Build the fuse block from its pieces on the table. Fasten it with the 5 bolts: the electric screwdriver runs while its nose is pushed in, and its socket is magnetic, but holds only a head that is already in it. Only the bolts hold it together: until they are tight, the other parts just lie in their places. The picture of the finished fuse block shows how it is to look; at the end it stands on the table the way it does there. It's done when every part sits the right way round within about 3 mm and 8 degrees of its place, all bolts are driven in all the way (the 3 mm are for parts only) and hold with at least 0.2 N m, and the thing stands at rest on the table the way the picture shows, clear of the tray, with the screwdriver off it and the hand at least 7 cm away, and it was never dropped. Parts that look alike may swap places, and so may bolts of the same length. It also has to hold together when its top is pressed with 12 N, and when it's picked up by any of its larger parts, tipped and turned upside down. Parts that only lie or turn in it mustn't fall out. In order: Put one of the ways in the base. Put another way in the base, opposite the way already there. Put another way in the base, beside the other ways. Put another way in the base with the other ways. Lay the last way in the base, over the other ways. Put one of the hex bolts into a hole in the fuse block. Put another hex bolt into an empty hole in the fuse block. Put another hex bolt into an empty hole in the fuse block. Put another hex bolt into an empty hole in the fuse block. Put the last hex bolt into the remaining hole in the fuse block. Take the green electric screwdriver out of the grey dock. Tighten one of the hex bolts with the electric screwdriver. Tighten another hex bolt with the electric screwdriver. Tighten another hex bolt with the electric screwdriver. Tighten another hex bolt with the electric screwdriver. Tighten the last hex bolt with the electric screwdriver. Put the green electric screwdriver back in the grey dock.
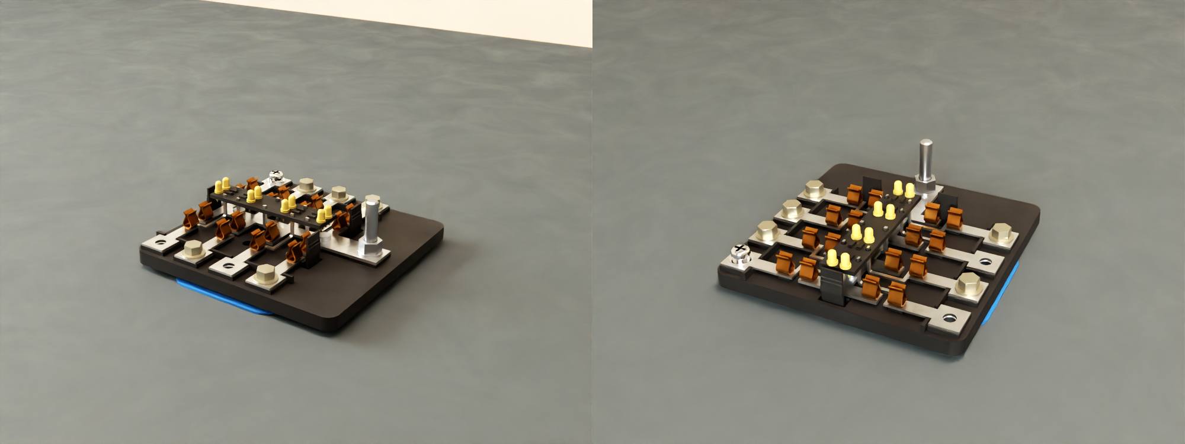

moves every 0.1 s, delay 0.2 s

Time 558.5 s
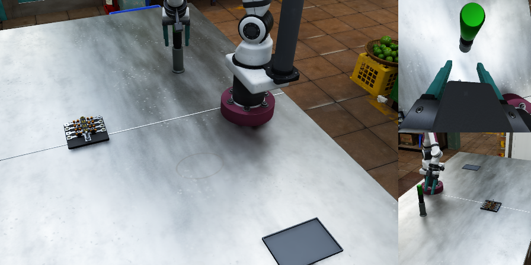C539 R483649549498593538600500504055

done
